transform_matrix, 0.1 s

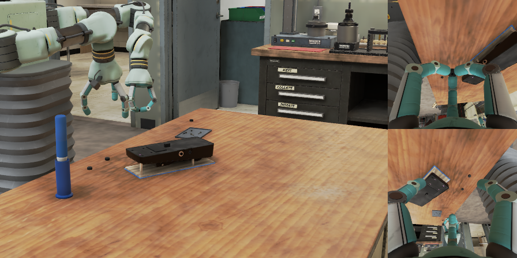R 460 -136 229, -8 28 -96, -92 34 17, 107, tips 0 -64 147, 53 31 147, -51 30 147. L 414 178 138, 7 -28 -96, 91 40 -5, 10, tips 0 13 131, 12 -6 131, -11 -6 131. Base. Camera 1161 -1546 576, -29 92 -26, 95 30 0
right matrix: -0.375 -0.924 -0.077 0.460 -0.897 0.341 0.281 -0.136 -0.234 0.174 -0.957 0.229; gripper: 0.107; thumb: 0.000 -0.064 0.147; index: 0.053 0.031 0.147; middle: -0.051 0.030 0.147
left matrix: -0.401 0.913 0.072 0.414 0.871 0.404 -0.279 0.178 -0.284 -0.049 -0.957 0.138; gripper: 0.010; thumb: 0.000 0.013 0.131; index: 0.012 -0.006 0.131; middle: -0.011 -0.006 0.131
base: 0.000 0.000 0.000

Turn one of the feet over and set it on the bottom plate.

right matrix: -0.153 -0.979 -0.137 0.462 -0.861 0.064 0.504 -0.128 -0.485 0.195 -0.853 0.230; gripper: 0.090; thumb: 0.000 -0.057 0.147; index: 0.044 0.026 0.147; middle: -0.041 0.024 0.147
left matrix: -0.436 0.888 0.145 0.425 0.705 0.437 -0.559 0.122 -0.559 -0.141 -0.817 0.158; gripper: 0.000; thumb: 0.000 0.001 0.123; index: -0.004 0.003 0.118; middle: 0.005 0.004 0.118
